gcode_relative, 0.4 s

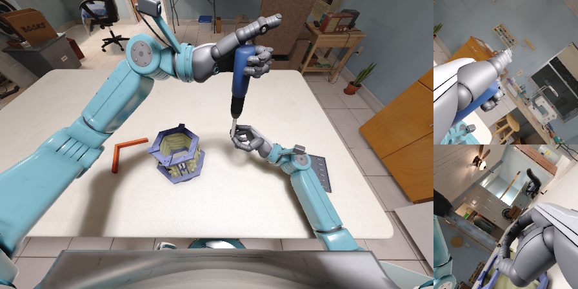R 438 -40 169, -24 95 19, 97 24 2, 0, tips 18 41 106, 20 53 107, 7 45 63. L 391 -82 402, -74 -67 3, -67 74 5, 0, tips 66 -95 79, 22 -46 81, 5 -44 79. Base. Head 0 55. Camera 167 0 525, 57 0 -82, 0 -100 0

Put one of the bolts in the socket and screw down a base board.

T1 G91 G1 X-0.4 Y0.9 Z5.9
